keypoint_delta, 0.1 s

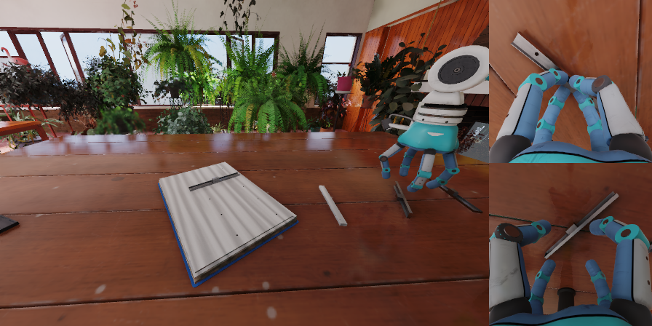R 373 189 321, 0 100 0, 86 -1 -52, 62, tips 0 -38 123, 37 0 123, 0 38 123, -37 0 123. L -769 228 172, 0 100 0, -50 0 87, 3, tips 0 7 122, 13 0 124, 0 -9 123, -13 0 124. Base. Head 3 25. Camera 250, 0 42 91, 100 0 0

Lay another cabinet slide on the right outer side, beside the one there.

R500500500497500502505500497t500500500i501500500m500500500r500500500 L501465500502499497498500505t500498499i486502493m500505498r513502493 B500500500 E500500
